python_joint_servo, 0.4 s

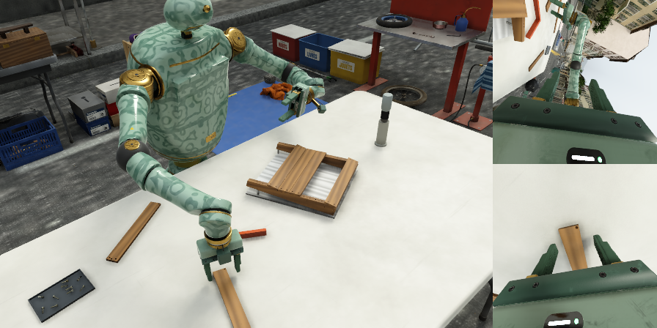R joints 85 49 -85 54 113 -92 66, 590 -462 32, -1 1 -100, 55 83 0, 68. L joints 44 48 -40 113 150 -55 42, 449 72 240, 0 -100 0, 18 0 98, 56. Torso joints 251. Base. Camera 1123 -991 893, -52 64 -57, 80 59 -6
right.servo_j([1.479, 0.858, -1.486, 0.945, 1.977, -1.612, 1.154])
right.gripper.move(0.068)
left.servo_j([0.764, 0.843, -0.702, 1.966, 2.622, -0.954, 0.736])
left.gripper.move(0.056)
torso.move(0.251)
base.move(0.000, 0.000, 0.000)

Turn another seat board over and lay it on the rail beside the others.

right.servo_j([1.444, 0.847, -1.476, 0.904, 1.961, -1.569, 1.104])
right.gripper.move(0.058)
left.servo_j([0.812, 0.830, -0.708, 1.942, 2.626, -0.965, 0.771])
